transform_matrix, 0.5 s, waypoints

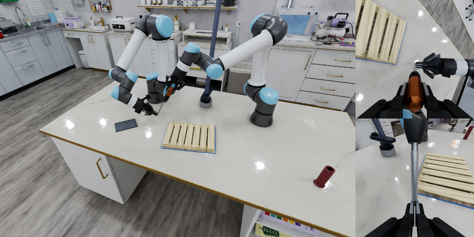R 364 -256 102, -38 68 -63, 87 50 0, 2. L 305 -154 263, 25 -42 -87, 44 -76 49, 29. Camera 1223 292 805, -73 -32 -60, -39 92 -3
right matrix: -0.314 0.868 -0.384 0.364 0.543 0.496 0.678 -0.256 0.779 0.005 -0.627 0.102; gripper: 0.002
left matrix: 0.864 0.435 0.255 0.305 0.504 -0.757 -0.415 -0.154 0.012 0.487 -0.873 0.263; gripper: 0.029

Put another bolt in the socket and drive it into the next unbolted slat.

right matrix: -0.311 0.869 -0.385 0.365 0.539 0.495 0.681 -0.256 0.783 0.004 -0.623 0.103; gripper: 0.001
left matrix: 0.863 0.432 0.260 0.306 0.504 -0.752 -0.424 -0.155 0.013 0.497 -0.868 0.261; gripper: 0.010
